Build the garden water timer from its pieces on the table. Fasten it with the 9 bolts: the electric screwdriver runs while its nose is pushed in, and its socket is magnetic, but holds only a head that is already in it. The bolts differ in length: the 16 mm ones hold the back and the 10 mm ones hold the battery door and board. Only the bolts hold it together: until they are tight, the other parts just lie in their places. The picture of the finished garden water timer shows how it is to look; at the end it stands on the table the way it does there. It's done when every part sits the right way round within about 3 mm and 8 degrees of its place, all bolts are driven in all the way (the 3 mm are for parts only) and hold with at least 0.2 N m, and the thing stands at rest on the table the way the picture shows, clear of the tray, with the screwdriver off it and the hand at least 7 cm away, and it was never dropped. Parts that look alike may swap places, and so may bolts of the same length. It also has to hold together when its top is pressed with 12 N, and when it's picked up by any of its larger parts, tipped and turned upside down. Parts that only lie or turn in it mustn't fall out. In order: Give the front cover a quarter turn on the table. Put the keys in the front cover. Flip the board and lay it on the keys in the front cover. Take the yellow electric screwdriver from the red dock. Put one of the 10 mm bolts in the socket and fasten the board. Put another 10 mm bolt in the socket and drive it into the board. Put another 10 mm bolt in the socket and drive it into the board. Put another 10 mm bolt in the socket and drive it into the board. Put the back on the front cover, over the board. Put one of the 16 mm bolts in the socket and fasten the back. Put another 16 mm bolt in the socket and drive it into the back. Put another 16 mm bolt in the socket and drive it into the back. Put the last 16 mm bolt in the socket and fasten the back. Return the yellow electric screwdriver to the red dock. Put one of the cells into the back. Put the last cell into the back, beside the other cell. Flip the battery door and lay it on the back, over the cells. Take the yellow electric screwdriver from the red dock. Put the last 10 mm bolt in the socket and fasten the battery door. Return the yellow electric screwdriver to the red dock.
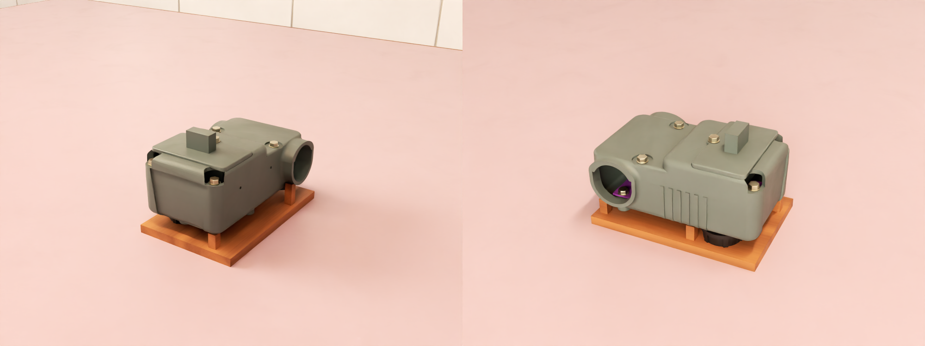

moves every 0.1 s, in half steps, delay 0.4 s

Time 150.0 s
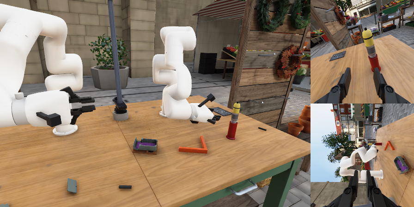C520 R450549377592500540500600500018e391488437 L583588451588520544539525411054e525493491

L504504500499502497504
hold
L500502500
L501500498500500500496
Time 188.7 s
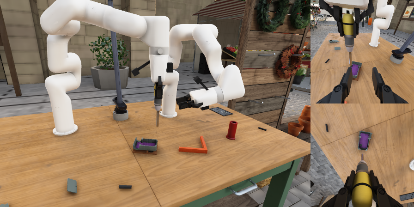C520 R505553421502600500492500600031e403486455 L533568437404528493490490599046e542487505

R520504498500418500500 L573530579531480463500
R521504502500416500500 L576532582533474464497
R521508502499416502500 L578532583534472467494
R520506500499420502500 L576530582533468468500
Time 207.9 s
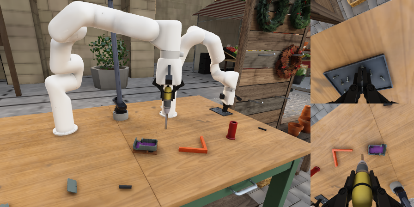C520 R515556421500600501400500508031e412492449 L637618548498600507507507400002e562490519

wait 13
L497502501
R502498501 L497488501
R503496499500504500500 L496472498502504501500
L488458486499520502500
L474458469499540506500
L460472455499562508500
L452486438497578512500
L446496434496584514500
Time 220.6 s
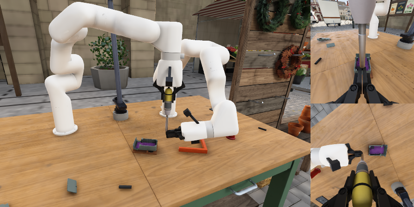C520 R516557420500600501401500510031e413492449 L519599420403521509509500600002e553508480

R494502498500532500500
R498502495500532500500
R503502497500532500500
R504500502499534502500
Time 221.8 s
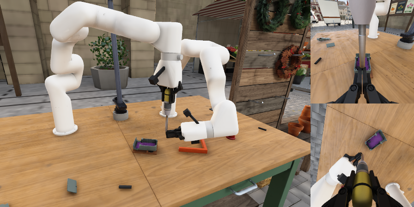C520 R516558420500600501430500571031e414492451 L519599420403521509509500600002e553508480

R500502500500462500500
R500502500500462500500
R498502499500460500500
R499500502498462499500
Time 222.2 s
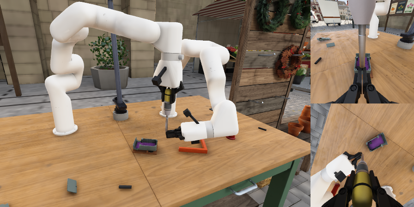C520 R516558420500600501416499555031e414492450 L519599420403521509509500600002e553508480

R499502502498462499500
R500502500500460500500
R499500497500462500500
R501500498500462500500
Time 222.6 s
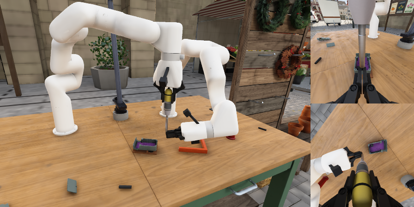C520 R516558420500600501404500528031e413492449 L519599420403521509509500600002e553508480

R501500498500462500500
R502500501500460500500
R501500503498464499500
R500498500498484499500
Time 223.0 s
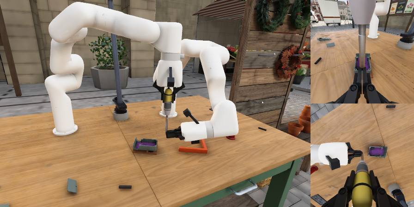C520 R516558420500600500400500496031e413492449 L519599420403521509509500600002e553508480

R500498500500506500500
R500500500500516500500
R500500500500516500500
hold
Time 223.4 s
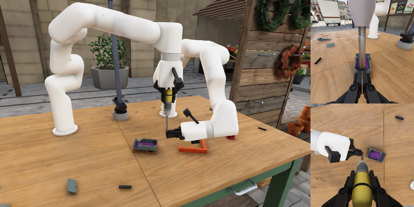C520 R516558420500600500404500472031e413493448 L519599420403521509509500600002e553508480

hold
hold
hold
hold
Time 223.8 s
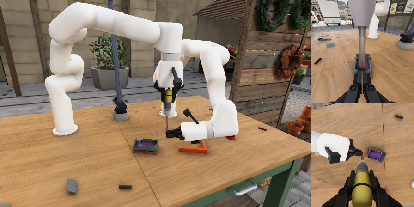C520 R516558420500600500402500480031e413492448 L519599420403521509510500600002e553508480

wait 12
L500500500500500500518
hold
hold
hold
hold
hold
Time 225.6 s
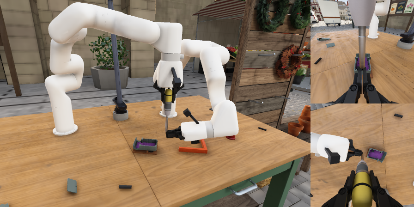C520 R516558420500600501402500480031e413493448 L519599420403521509509500600006e553508480

hold
hold
L502502501500500500518
L506512501
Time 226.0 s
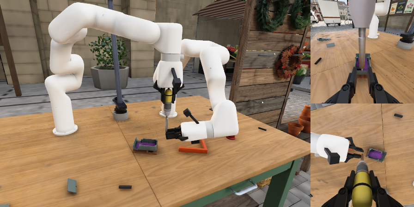C520 R516558420500600501402500480031e413493448 L519599420403521509509500600024e553508480

R497498501500502500500 L509524499500500500536
R486498503500504500500 L497532501499500497500
R472500504500508500500 L482534501499502493534e483506489
R460502507500510500500 L462532503500502489500
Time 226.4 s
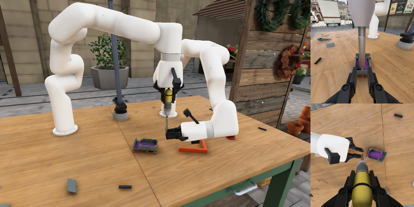C520 R516558420500600500402500480031e413492448 L519599420403521509510500600024e553508480

R453506515500512500500 L451532508499500487524
R450508520500514500500 L447526508497500486500
R445512518500514500500 L444524509498500488508
R446516514500514500500 L451520508499500491500
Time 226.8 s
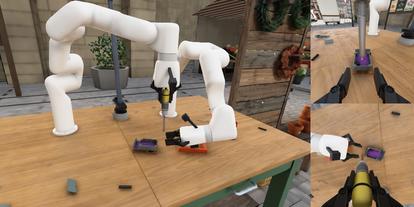C520 R512558421500600500401500484031e410491450 L517606420403524510510500599056e553510478

R451518514500514500500 L459518509501498494500
R452518516500512500500 L456516507
R453520513502512501500 L461512505500500500500
R453524513502512501500 L471506501
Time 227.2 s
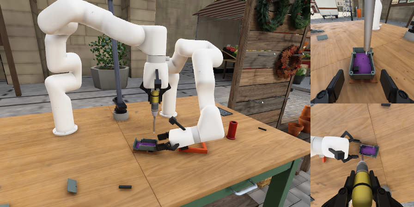C520 R501561424500600500400500494031e401485455 L506612422406532510510500599078e546508478

R454526511500512500500 L473504502
R463522510500510500500 L485504500
R473518506500508500500
hold
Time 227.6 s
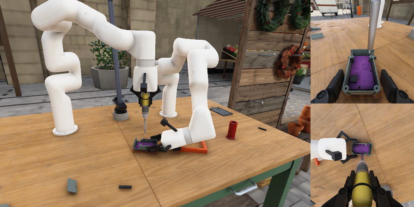C520 R489567428500600501400500505031e390482461 L497615423406534510510500599078e543507477

R497502501
hold
L500498500500500500460
R500498500 L500498500500500500460
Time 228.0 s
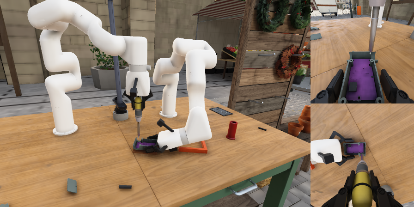C520 R483571429500600501401500510031e386481464 L495615423406534510510500599078e542507477

L500500500500500500460
L500500500500500500460
L500500500500500500460
L500500500500500500490
L500500500500500500490
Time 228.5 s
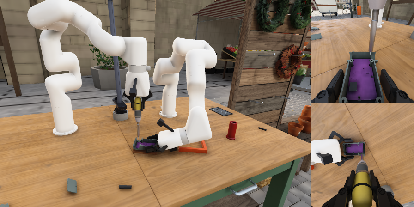C520 R483571429500600501401500510031e386481464 L495615423406534510510500599076e542507477

L500500500500500500490
hold
hold
hold
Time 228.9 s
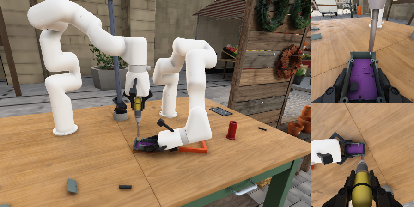C520 R483571429500600501401500510031e386481464 L495615423406534510510500599062e542507477

hold
hold
hold
hold
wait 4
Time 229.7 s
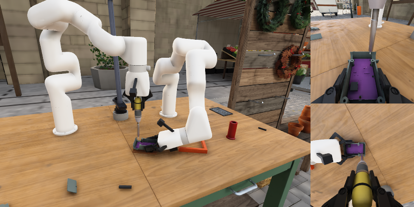C520 R483571429500600501401500510031e386481464 L495615423406534510510500599062e542507477

hold
hold
hold
hold
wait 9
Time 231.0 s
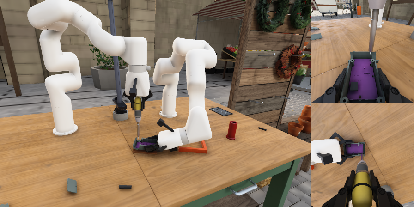C520 R483571429500600501401500510031e386481464 L495615423406534510510500599062e542507477

hold
hold
hold
hold
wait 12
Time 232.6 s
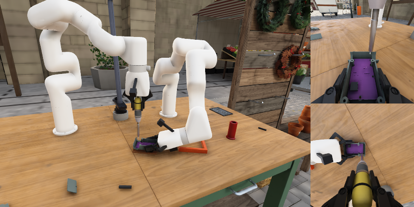C520 R483571429500600501401500510031e386481464 L495615423406534510510500599062e542507477

hold
hold
hold
hold
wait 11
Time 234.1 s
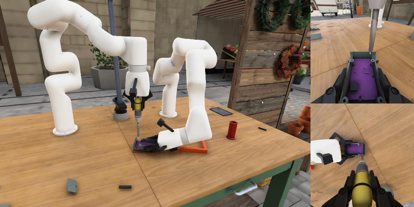C520 R483571429500600501401500510031e386481464 L495615423406534510510500599062e542507477

hold
hold
hold
hold
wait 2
